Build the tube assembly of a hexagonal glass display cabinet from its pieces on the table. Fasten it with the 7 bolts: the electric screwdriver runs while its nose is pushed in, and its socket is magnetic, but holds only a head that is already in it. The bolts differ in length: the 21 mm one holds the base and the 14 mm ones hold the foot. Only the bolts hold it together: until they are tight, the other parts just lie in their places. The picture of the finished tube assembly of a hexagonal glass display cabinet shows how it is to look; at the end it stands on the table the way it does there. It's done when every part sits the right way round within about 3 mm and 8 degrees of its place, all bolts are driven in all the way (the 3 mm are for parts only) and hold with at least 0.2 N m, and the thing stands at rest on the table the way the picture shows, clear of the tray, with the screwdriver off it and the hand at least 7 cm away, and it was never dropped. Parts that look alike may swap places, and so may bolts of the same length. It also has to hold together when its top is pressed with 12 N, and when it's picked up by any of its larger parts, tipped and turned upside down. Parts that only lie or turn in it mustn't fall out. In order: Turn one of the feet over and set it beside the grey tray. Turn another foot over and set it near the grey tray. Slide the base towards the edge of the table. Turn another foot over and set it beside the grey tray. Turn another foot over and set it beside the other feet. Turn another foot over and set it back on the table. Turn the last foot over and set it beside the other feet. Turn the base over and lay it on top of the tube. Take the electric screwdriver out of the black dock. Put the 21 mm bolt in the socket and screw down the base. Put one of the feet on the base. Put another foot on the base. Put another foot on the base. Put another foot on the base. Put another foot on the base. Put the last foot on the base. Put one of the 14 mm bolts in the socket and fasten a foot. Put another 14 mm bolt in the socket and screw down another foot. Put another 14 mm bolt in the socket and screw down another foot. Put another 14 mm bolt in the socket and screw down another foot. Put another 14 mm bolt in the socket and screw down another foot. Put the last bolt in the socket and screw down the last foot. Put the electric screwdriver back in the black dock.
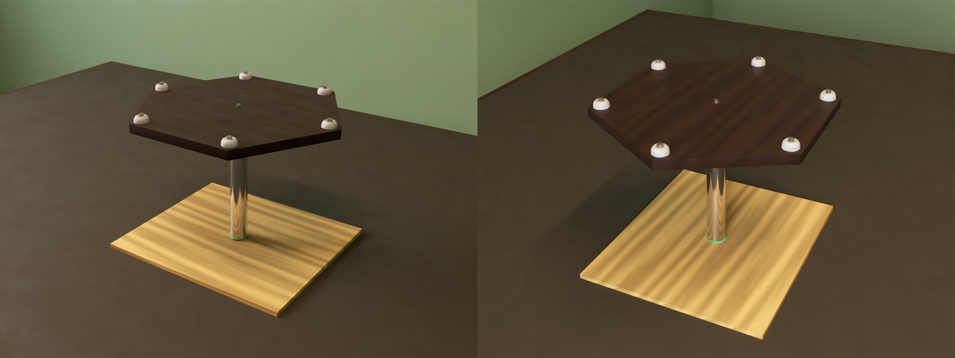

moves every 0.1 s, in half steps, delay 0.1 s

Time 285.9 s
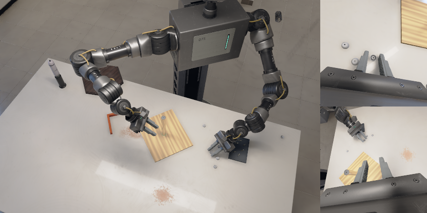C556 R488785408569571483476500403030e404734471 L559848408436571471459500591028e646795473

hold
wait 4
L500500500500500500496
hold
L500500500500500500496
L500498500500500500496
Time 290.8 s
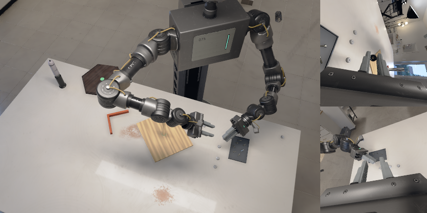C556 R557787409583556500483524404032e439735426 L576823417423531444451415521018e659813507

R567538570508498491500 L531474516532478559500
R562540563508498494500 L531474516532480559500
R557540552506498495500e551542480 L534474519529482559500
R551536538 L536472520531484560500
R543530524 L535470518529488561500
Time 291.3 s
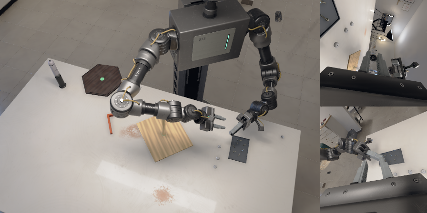C556 R573797424586551505487531406032e451746420 L584817421424509436498401489018e657818523

R536524512500500497500 L533470515529492561500
R527516504 L524472514526496554500
R517510502 L514474511521498545500
R508504501 L499474508514498533500
L488476504509498521500
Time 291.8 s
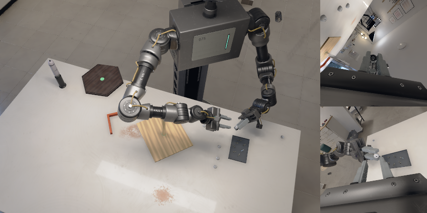C556 R580802427587550505487531406032e459752418 L590810424428490431542415468018e653821533

L483482501504500512500e477514503
L484490500501500504500
L490496500
hold
L498498501
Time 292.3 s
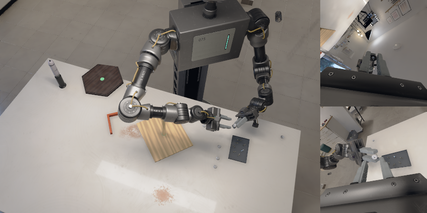C556 R580802427587550505487531406032e459753417 L587806425429487431548419466018e648824534

hold
hold
hold
hold
hold
R500500500
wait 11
R503500500
R507504499
R514508499
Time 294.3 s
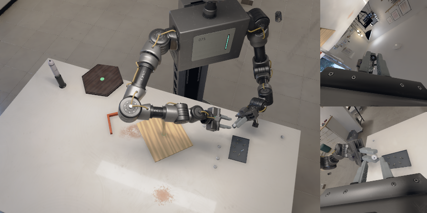C556 R581802427587550505487531406032e459753417 L587806425429487431548419466018e648824534

R522512498
R527514499
R526514500e529504492
R518510501500500500497
R511506501
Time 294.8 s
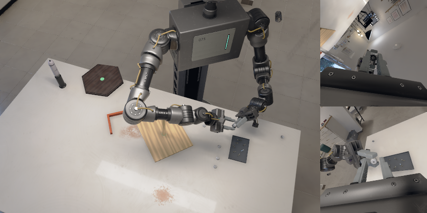C556 R586805426587550505487531406032e465755416 L587806425429487431548419466018e648824534

R506504501
R501502502500500500497
R500500500500500500497
hold
R500500500500500500497
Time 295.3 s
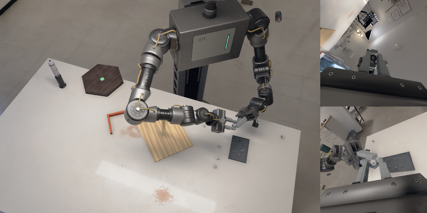C556 R587806426587550505487531406026e466755416 L587806425429487431548419466018e648824534

hold
R500500500500500500497
hold
R500500500500500500497
hold
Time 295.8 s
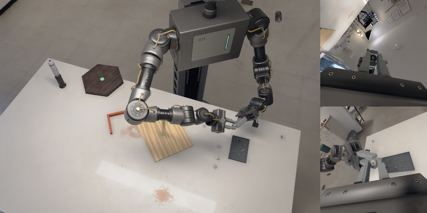C556 R587806426587550505487531406018e466755416 L587806425429487431548419466018e648824534

R500500500500500500497
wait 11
L500500500500500500514
hold
hold
hold
hold
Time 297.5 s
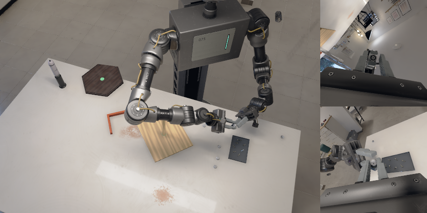C556 R587806426587550505487531406018e466755416 L587806425429487431548419466031e648824534

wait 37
R498498501 L501500502
R493494501 L509504508
R484490500500500503500 L520508512500500500504
R471486495500500510500 L537512517500500497500
R463486489499502518500 L551514515497498493500
R454494481499502534500 L567514503493496482500
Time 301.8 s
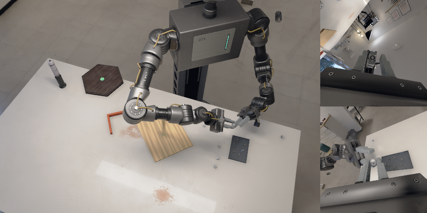C556 R584804426585552505486531406018e464752416 L591808427429487431548419466036e651823537

R451506475499500550500 L574512484489492470500
R452522469498500558500 L578508463486490457500
R455542467499502562500 L573508451483490447500
R456560468499504562500 L571508445482492440500
R456574468498504561500e605460487 L571508448481494435500
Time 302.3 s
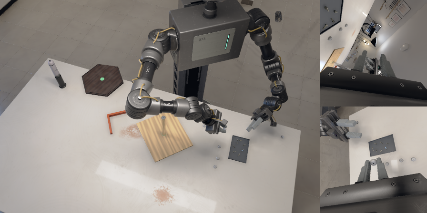C556 R573807420559581503475522406018e473733412 L609811422432500427524405478036e665816534

R458586470497502557500 L570512456483496434500
R460592473497502554500 L569516465482498433500
R465594479498502548500 L565522476484502436500
R472590481497502538500 L561526487485504437500
R479586486498502530500 L562530497487508436500
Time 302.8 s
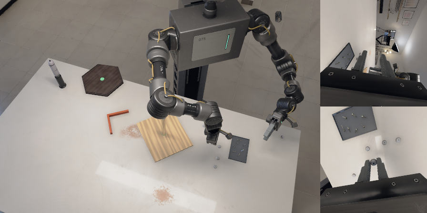C556 R563828413516599501465507406018e497731410 L626814411441524423469405494036e678805525

R482578491498500520500 L563536505488510435500
R490560498499500511500 L563540511490514434500
R494546499 L563542518492516432500
R500528500498500501500 L558546528494518435500
R500518500 L556550537495520440500
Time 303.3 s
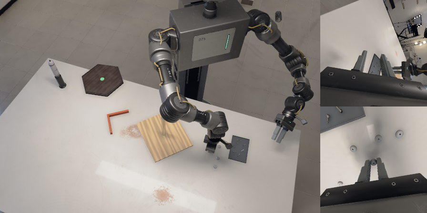C556 R559845411500600501464501407018e509741411 L642823412454547425423437508036e688795525

L556556547497522438500
L555560556499524439500
R500500500 L548556556502524445500
L541548551502522455500e514486530
Re504494499 L530534537501516466500
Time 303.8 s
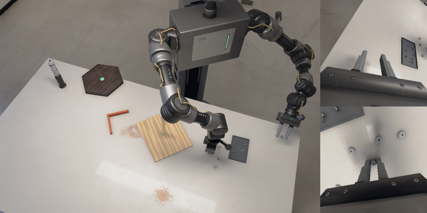C556 R559848411500600500464500407018e509743411 L656837424469566431405484527036e695788532

L520524528501512479500
L510512515501506489500
hold
L500502500
hold
